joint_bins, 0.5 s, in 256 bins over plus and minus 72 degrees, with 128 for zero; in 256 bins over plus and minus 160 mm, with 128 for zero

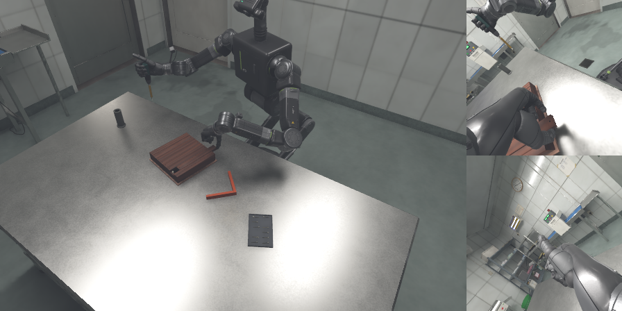R joints 46 39 -39 120 -26 -78 151, 600 -253 319, 96 27 4, 26 -96 6, 0, tips 65 95 79, 22 46 71, 5 39 67, -12 37 65, -29 44 70. L joints 42 42 -30 106 82 -86 -41, 437 174 67, 0 0 -100, -13 99 0, 23, tips 15 -20 125, 15 -73 126, 6 -43 74, -10 -40 66, -21 -39 59. Torso joints 230. Base. Camera 1043 1159 1059, -43 -59 -68, -81 59 1

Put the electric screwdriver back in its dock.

128 128 128 128 128 128 128 0 128 128 128 128 128 128 128 128 128 128 128 128 128 128 128 135 127 130 126 121 129 147 0 129 115 125 129 140 125 128 128 125 128 128 126 128 128 126 128 128 128 128
